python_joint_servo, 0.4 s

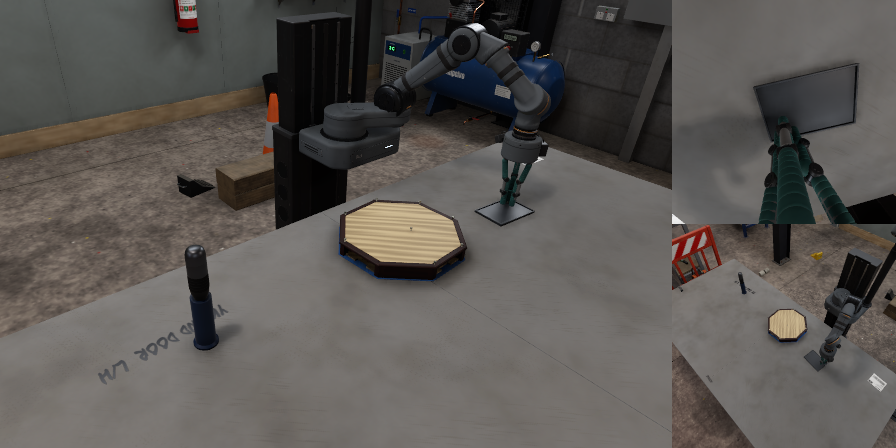R joints -61 48 39 90 -16 60 -28, 540 224 15, 0 -1 -100, 41 -91 0, 14. Torso joints 611. Base. Camera 1183 -1043 715, -63 58 -52, 66 75 4
arm.servo_j([-1.059, 0.842, 0.682, 1.562, -0.284, 1.048, -0.487])
arm.gripper.move(0.014)
torso.move(0.611)
base.move(0.000, 0.000, 0.000)

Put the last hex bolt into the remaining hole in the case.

arm.servo_j([-1.065, 0.846, 0.681, 1.571, -0.284, 1.040, -0.479])
arm.gripper.move(0.009)
